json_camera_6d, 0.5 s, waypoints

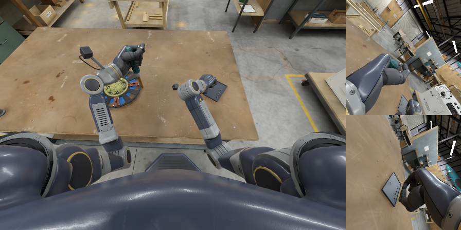R 196 -144 639, 52 30 80, 34 -93 12, 0, tips 18 40 105, 19 53 107, 7 44 69, -10 41 62, -22 39 56. L -96 -244 451, 98 -18 11, 21 89 -41, 0, tips 35 -65 102, 20 -41 66, 5 -39 66, -9 -34 62, -22 -32 59. Base. Head 0 64. Camera 1350, 0 -44 -90
{"right": {"position": [0.196, -0.144, 0.639], "rotation": [-0.783, -0.209, 0.586, 0.341, -0.932, 0.124], "gripper": 0.000, "thumb": [0.018, 0.040, 0.105], "index": [0.019, 0.053, 0.107], "middle": [0.007, 0.044, 0.069], "ring": [-0.010, 0.041, 0.062], "little": [-0.022, 0.039, 0.056]}, "left": {"position": [-0.096, -0.244, 0.451], "rotation": [0.024, -0.420, -0.907, 0.210, 0.889, -0.406], "gripper": 0.000, "thumb": [0.035, -0.065, 0.102], "index": [0.020, -0.041, 0.066], "middle": [0.005, -0.039, 0.066], "ring": [-0.009, -0.034, 0.062], "little": [-0.022, -0.032, 0.059]}, "base": [0.000, 0.000, 0.000], "head": [0.001, 1.111]}

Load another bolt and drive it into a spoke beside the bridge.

{"right": {"position": [0.169, -0.130, 0.620], "rotation": [-0.656, 0.209, 0.725, -0.143, -0.978, 0.153], "gripper": 0.000, "thumb": [0.018, 0.042, 0.105], "index": [0.019, 0.051, 0.105], "middle": [0.007, 0.044, 0.069], "ring": [-0.010, 0.041, 0.061], "little": [-0.021, 0.039, 0.056]}, "left": {"position": [0.015, -0.251, 0.428], "rotation": [0.013, -0.399, -0.917, -0.029, 0.916, -0.399], "gripper": 0.000, "thumb": [0.035, -0.066, 0.102], "index": [0.021, -0.047, 0.056], "middle": [0.005, -0.045, 0.055], "ring": [-0.010, -0.045, 0.055], "little": [-0.023, -0.042, 0.049]}, "base": [0.000, 0.000, 0.000], "head": [-0.001, 1.110]}
